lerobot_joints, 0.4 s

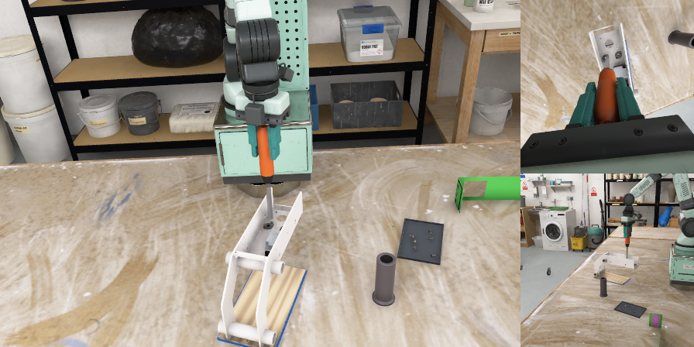R joints -4 12 5 120 -2 48 32, 377 25 1079, 1 -1 -100, 36 93 0, 29. Camera 1247 88 1579, -84 -8 -54, -4 100 -8
{"j1.pos": -4.4, "j2.pos": 12.0, "j3.pos": 4.7, "j4.pos": 119.8, "j5.pos": -1.9, "j6.pos": 47.8, "j7.pos": 31.7, "grip.pos": 31}

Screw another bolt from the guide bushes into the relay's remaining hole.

{"j1.pos": -9.0, "j2.pos": 12.2, "j3.pos": -0.6, "j4.pos": 119.8, "j5.pos": -0.3, "j6.pos": 47.7, "j7.pos": 65.5, "grip.pos": 0}
